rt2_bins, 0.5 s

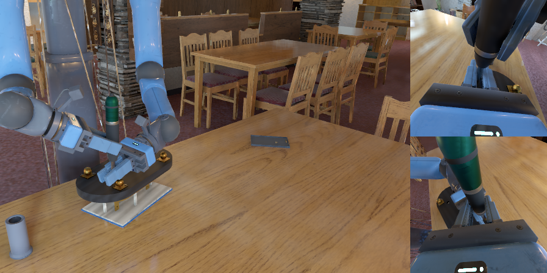R 526 -104 216, 12 86 -50, 99 -14 -2, 30. L 531 -126 139, 30 -91 -27, -95 -32 3, 14. Base. Camera 1291 -403 573, -74 55 -38, 58 81 3

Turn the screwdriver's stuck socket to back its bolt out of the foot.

0 128 125 128 136 128 128 255 129 127 128 131 128 137 255 128 128 128
